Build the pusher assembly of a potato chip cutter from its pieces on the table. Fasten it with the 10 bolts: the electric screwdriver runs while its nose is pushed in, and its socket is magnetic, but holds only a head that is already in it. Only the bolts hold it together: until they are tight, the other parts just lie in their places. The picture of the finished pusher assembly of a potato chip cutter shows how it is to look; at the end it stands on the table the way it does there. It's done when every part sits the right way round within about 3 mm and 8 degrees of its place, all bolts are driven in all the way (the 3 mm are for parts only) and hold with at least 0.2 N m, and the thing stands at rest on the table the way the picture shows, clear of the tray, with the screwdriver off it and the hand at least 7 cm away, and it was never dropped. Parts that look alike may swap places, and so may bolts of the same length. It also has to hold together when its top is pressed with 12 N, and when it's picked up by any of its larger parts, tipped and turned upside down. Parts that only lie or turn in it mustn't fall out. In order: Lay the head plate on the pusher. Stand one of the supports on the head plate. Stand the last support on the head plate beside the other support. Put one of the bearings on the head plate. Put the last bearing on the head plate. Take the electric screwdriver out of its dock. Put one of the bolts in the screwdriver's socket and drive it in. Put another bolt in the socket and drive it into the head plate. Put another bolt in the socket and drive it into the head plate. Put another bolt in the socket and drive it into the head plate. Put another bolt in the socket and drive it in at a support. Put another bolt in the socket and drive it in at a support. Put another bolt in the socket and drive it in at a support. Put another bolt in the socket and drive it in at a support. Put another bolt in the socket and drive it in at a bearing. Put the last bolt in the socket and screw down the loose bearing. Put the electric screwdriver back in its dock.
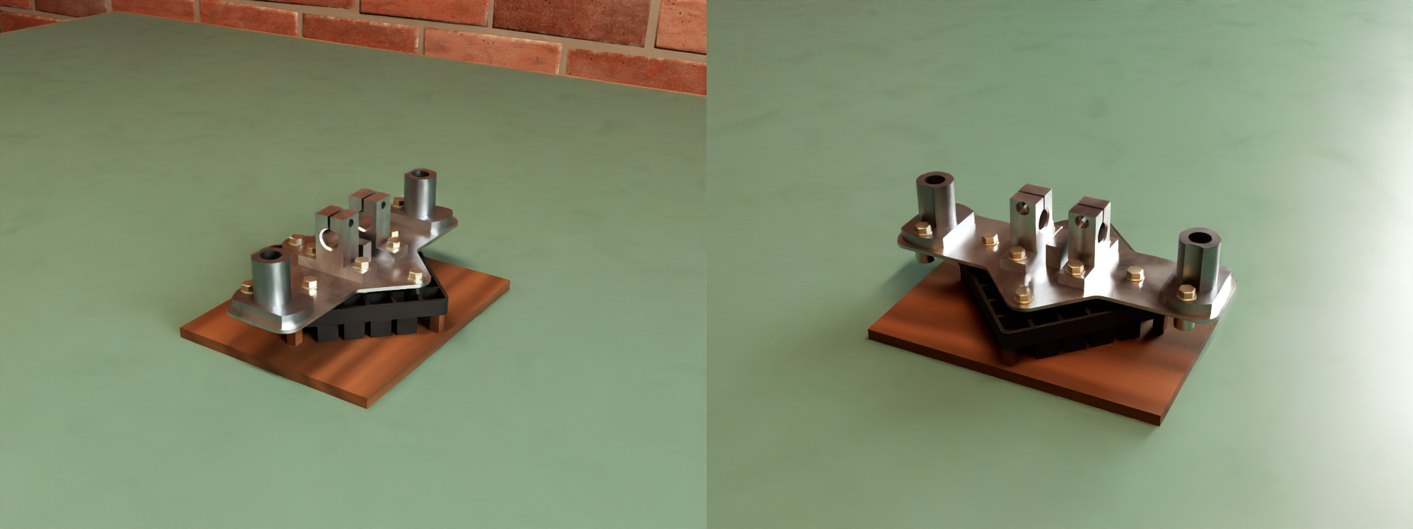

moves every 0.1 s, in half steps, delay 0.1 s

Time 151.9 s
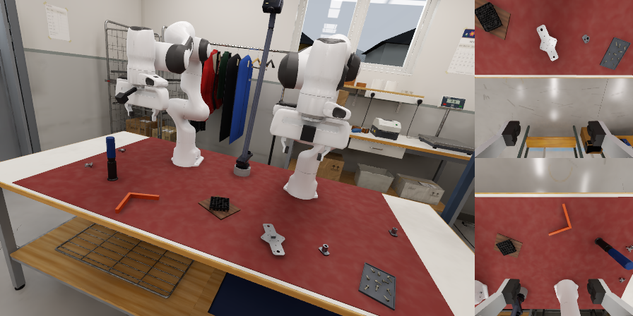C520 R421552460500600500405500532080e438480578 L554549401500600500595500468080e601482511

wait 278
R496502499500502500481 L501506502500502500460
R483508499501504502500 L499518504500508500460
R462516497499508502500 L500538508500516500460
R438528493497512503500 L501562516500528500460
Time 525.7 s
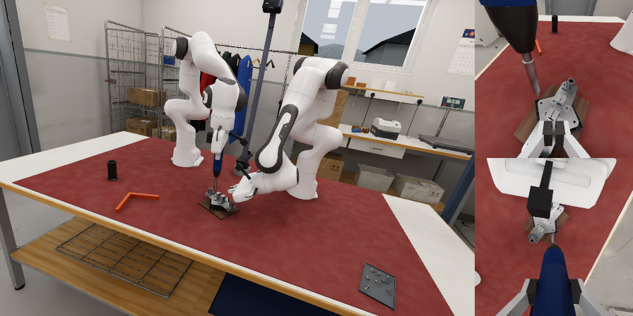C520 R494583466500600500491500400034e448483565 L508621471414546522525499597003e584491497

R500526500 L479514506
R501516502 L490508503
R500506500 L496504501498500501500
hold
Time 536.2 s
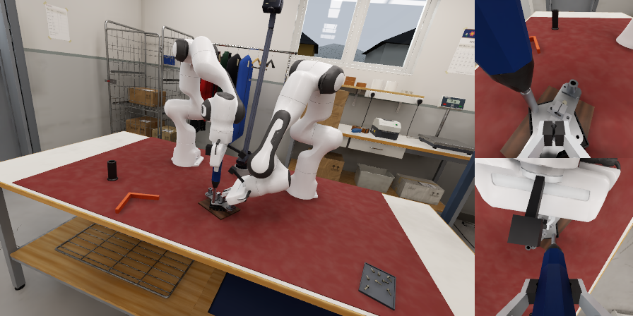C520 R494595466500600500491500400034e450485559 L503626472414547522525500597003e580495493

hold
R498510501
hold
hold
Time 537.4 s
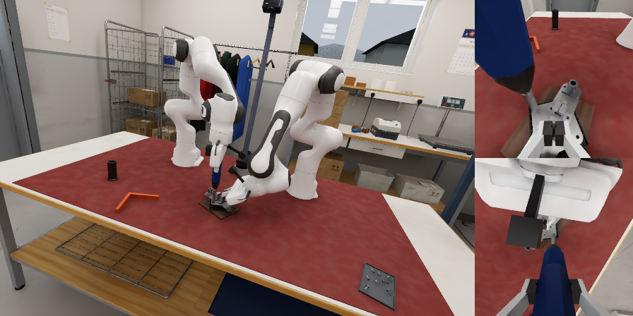C520 R494596466500600500491500400034e450485559 L503626472414547522525500597003e580495493

R499510502
hold
hold
hold
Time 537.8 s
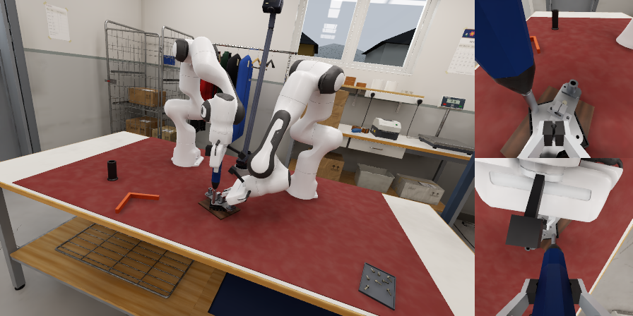C520 R494596466500600500491500400034e450485559 L503626472414547522525500597003e580495493

hold
hold
hold
hold
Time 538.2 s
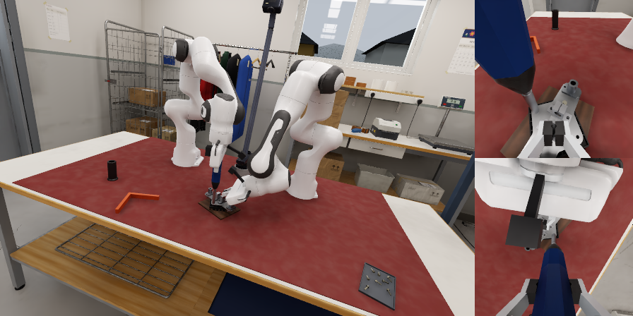C520 R494596466500600500491500400034e450485559 L503626472414547522525500597003e580495493

hold
hold
hold
hold
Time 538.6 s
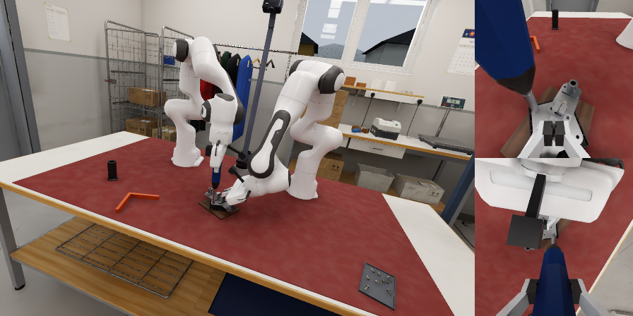C520 R494596466500600500491500400034e450485559 L503626472414547522524500597003e580495493

hold
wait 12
R500506500
R500502500
R500496500
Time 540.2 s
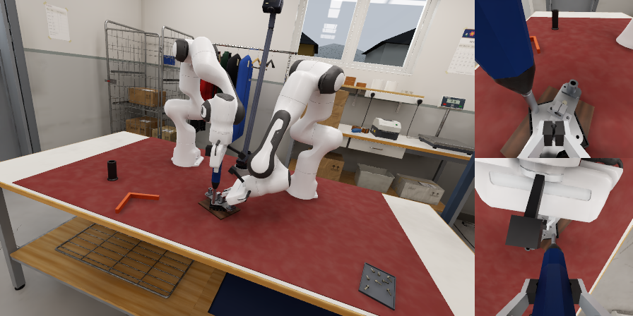C520 R494596466500600500491500400034e450485559 L503626472414547522524500597003e580495493

R500486500
R500470500
R501448498
R503432495 L501502502
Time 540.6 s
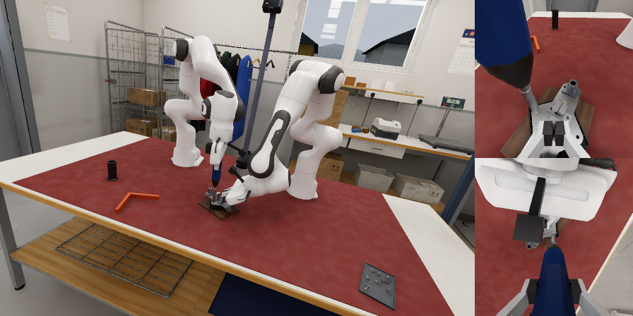C520 R494592466500600500491500400034e449485561 L503626472414547522525500597003e580495493

R507426490502504499500 L502496501
R518422476500508500500 L510486499
R528424461500512500500 L522474496
R539428449500514500500 L535468485499500498500
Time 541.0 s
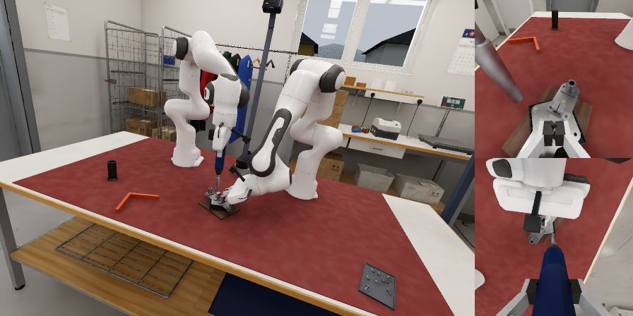C520 R497576463500600500487500401034e448483565 L505624472414547522524500597003e581494495

R545432441500518500500 L550468473499500496500
R547438440500518500500 L557474454499500490512
R544446443500516500500 L556484436497500482500
R536456452500512500500 L557492423493500477500
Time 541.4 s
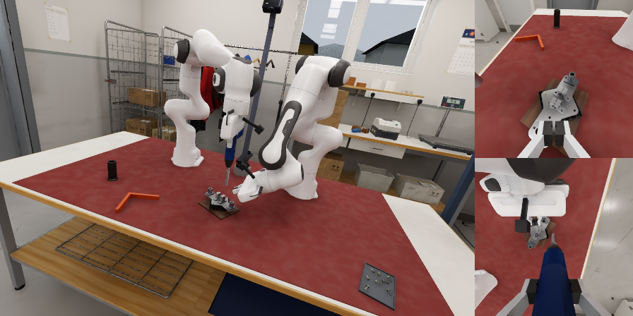C520 R506563451500600501474501403034e451487557 L516618465417551521524499597003e587488500

R526468467498508501500 L561500416493500475500
R515480481498506501500 L569504417494500473500
L576506426493500471500
R501498498 L583504436492498471500
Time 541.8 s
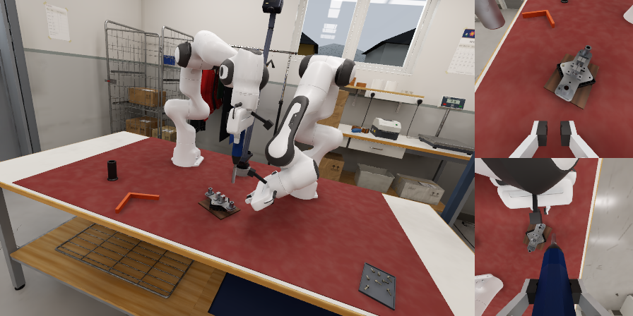C520 R511557445500600500468500405034e455490550 L527618451426565519524499597015e591487500

L591504448492498473500
R500496500 L599504461492500473500
L602506470492500473500
L600504473493500475500
